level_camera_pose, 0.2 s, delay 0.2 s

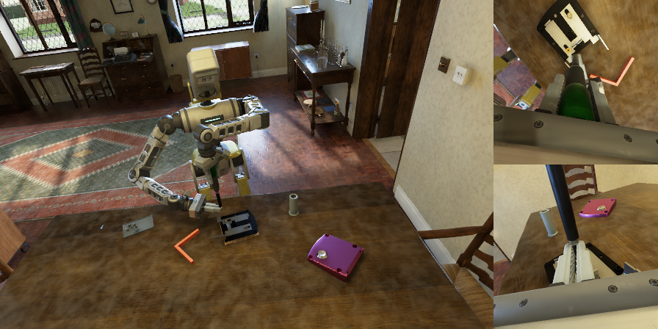R -221 854 910, 98 14 -17, -17 -1 -99, 5. L -210 678 906, 1 100 0, -62 1 -79, 35. Base. Camera 987, -6 57 82, 99 11 0
R445714477598514483483499401005 L448670477501600500438501421035 B500500500

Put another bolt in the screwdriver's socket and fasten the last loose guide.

R445712477598513483483498401000 L447670477501600500438501421000
